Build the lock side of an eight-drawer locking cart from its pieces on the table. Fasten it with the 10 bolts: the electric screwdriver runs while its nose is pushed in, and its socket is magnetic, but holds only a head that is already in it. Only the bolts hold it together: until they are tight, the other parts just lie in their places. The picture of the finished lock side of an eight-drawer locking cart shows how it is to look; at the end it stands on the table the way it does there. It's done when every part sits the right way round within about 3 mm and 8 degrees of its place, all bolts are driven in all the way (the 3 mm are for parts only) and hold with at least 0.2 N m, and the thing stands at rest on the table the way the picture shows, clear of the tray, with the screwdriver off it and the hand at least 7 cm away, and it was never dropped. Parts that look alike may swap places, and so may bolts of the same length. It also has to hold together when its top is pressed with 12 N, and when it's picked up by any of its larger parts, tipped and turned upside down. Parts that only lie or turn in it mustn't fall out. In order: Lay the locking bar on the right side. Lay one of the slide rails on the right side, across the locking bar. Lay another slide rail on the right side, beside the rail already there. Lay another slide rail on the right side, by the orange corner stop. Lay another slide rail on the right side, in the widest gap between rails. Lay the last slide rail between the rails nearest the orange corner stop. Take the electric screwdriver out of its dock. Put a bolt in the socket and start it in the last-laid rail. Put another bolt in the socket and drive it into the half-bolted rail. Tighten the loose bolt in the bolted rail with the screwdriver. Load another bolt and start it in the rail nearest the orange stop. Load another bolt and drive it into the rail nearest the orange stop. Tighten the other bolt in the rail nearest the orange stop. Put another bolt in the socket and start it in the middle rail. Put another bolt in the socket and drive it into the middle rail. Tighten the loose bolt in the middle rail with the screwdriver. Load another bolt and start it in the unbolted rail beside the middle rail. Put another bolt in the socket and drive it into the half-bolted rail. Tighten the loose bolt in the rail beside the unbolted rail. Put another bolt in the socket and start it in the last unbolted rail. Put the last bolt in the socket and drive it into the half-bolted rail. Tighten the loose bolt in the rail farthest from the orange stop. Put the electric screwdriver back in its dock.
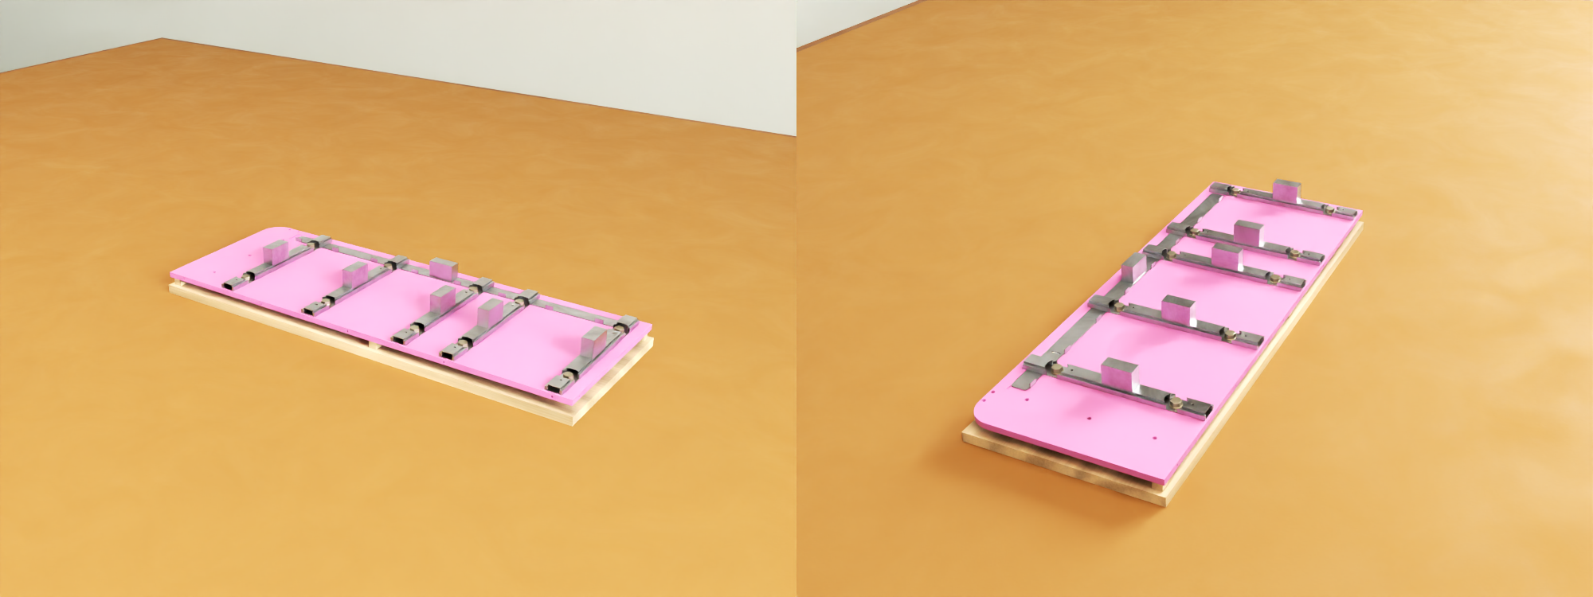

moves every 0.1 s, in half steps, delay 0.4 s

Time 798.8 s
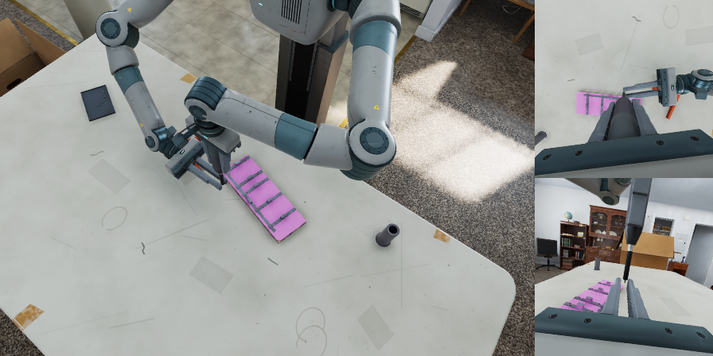C562 R474735371579501439439500421014e394682474 L473705371501600501421500562037e554648348

hold
hold
hold
hold
hold
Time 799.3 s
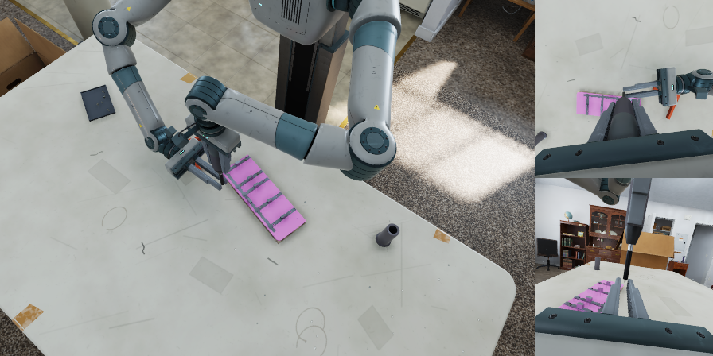C562 R474735371579502439439500421014e394679472 L473705371500600500421500562037e554648348

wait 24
R499498505
R492498509
R484498516 L499492503
R473500525e488506528 L501484502
R469502530 L501478502
R473502525 L502478503
R485502518 L509486508
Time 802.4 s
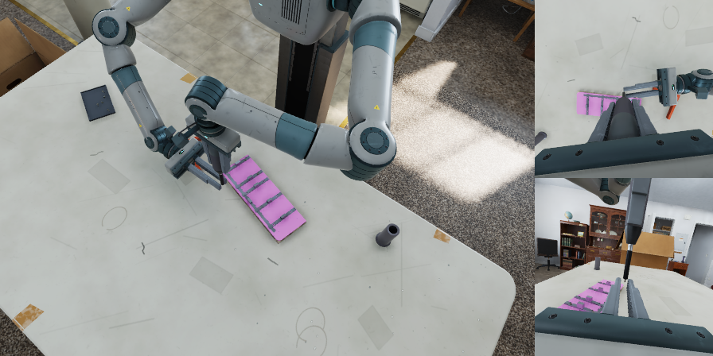C562 R473735372579502439439500421014e394679473 L473705371500600501421500562037e554648348

R493498508 L527500515
R500500504499500503500 L547516526
R512500505501498506500 L570534538
R529504506507494512485 L589544550502500499500
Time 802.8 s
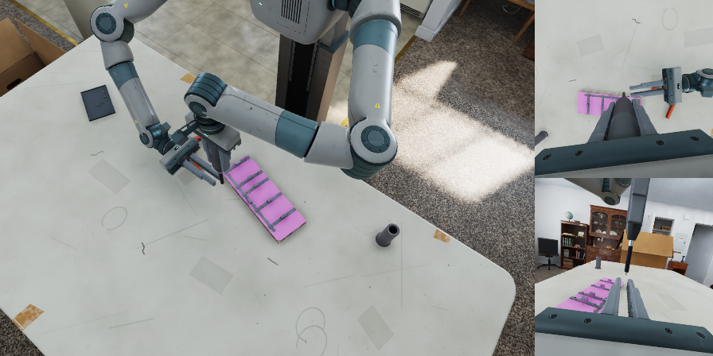C562 R468735375579501439439500421014e392680478 L474702371500600500421500562037e554647348

R556512509513488523500e502470471 L602552557
R583518512518482531500 L607552558
R607524517524476542500 L604552553
R620526521527472547500 L591548547
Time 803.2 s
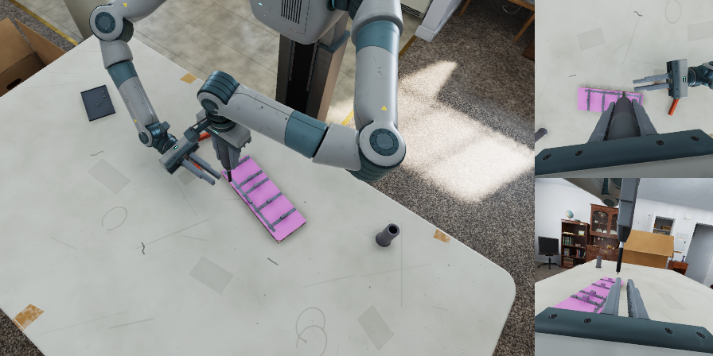C562 R469736376580504440440499420000e391679478 L482707375500600500421500562037e562650347

R620526523527472547500 L571548535
R606528524525476543500 L549548525
R576536521519482533500 L527546515
R548542516513488523500 L512540509
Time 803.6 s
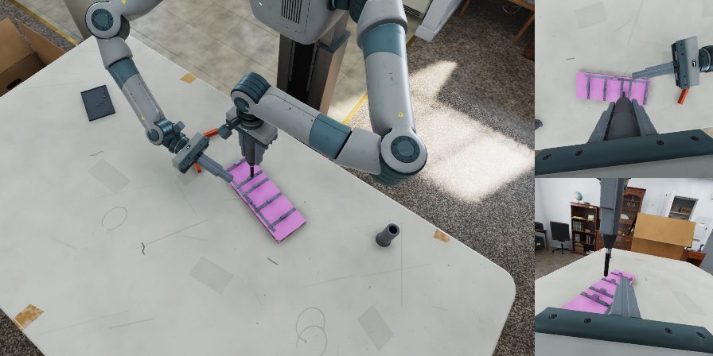C562 R487740378583530453451498413000e393669468 L500717385500600500421500562037e575656348

R523546512507492512500e541492455 L503526505
R511540507 L499514503
R506528506 L498504501
R502514503
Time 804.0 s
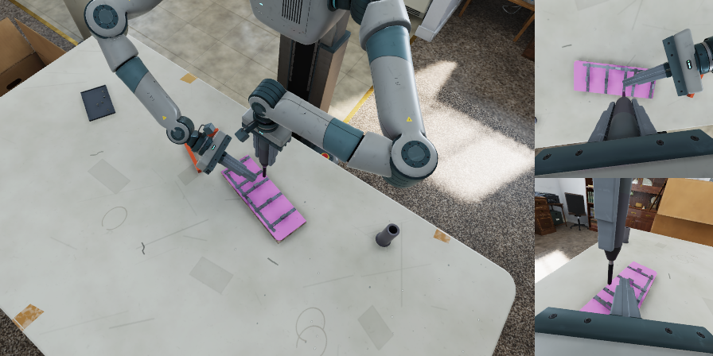C562 R499745381580548464460499408000e402657453 L505724387500600501421500562037e580661349

L499498503
hold
L500498504
hold
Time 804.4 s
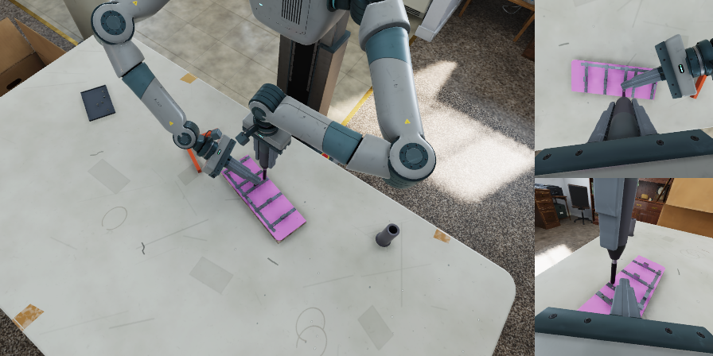C562 R500751381580550467462500408000e405658450 L505727386500600501421500562037e581662349

hold
hold
hold
hold
hold
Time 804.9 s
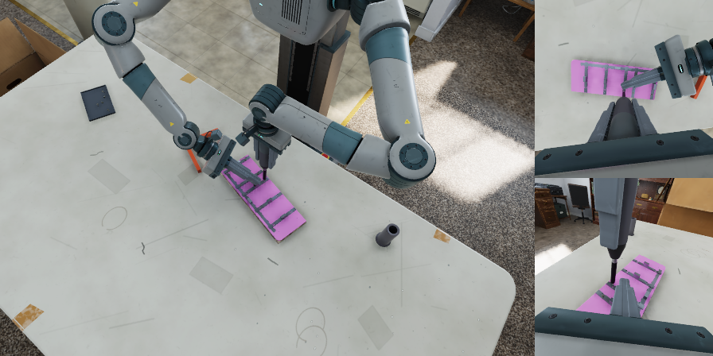C562 R500751381580550467462500408000e405658450 L505727387500600501421500562037e581662349

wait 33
R501500502 L499496503
R499504503 L499498503
R499506503 L499500503
R499508503 L499502503
R499508503 L498502501
R498508501 L498502501
R498510501
R497512502 L499502503
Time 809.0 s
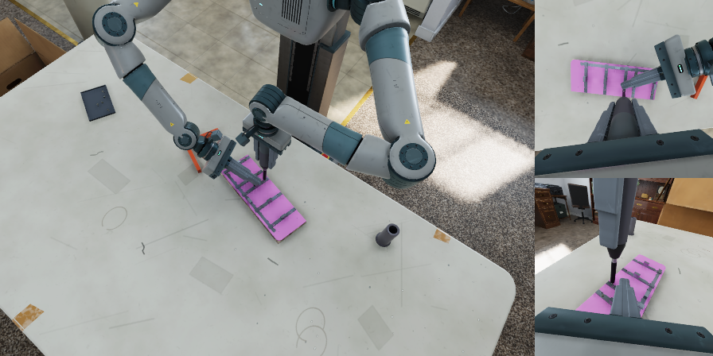C562 R500752381580550467462500408000e405659450 L505728387500600501421500562037e581663349

L498502501
R498508504 L498502501
L498502501
L498502501
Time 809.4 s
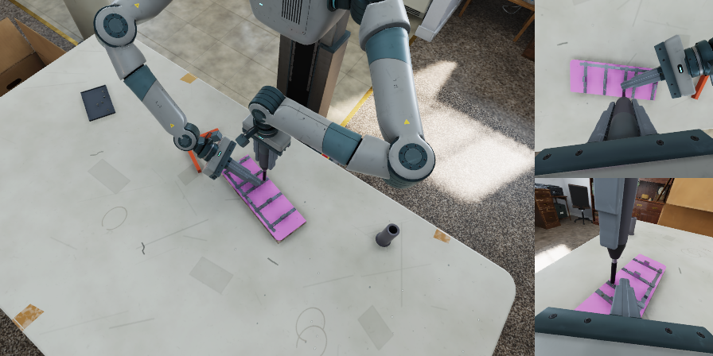C562 R500752381580549467462500408000e405660450 L505728387500600501421500562037e581663350

hold
R499506503 L499500503
L499500503
L499502503
